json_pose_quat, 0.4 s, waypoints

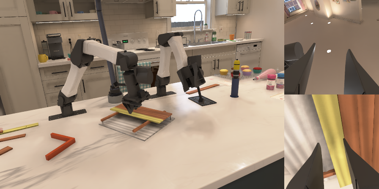R 350 -22 65, -8 20 -98, -43 88 21, 37. L 501 198 166, 58 -81 8, 71 55 44, 51. Camera 1169 -317 412, -88 38 -30, 41 91 -7
{"right": {"position": [0.350, -0.022, 0.065], "rotation": [0.016, 0.224, -0.969, -0.105], "gripper": 0.037}, "left": {"position": [0.501, 0.198, 0.166], "rotation": [0.714, 0.439, 0.515, -0.178], "gripper": 0.051}}

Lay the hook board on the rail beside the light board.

{"right": {"position": [0.418, -0.134, 0.076], "rotation": [-0.007, 0.075, -0.993, -0.094]}, "left": {"position": [0.501, 0.198, 0.167]}}
